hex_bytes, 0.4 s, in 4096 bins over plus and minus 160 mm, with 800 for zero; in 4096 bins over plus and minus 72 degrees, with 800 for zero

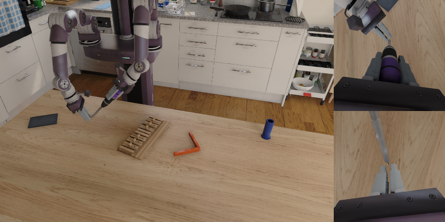R -415 796 1058, 36 93 4, 11 0 -99, 11. L -276 679 1073, -70 71 -8, 47 54 70, 35. Base. Camera 876, 0 58 81, 100 0 0

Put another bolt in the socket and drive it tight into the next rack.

5156B274784075E998DE97B47CB79A7BC7C3794BA2800800800
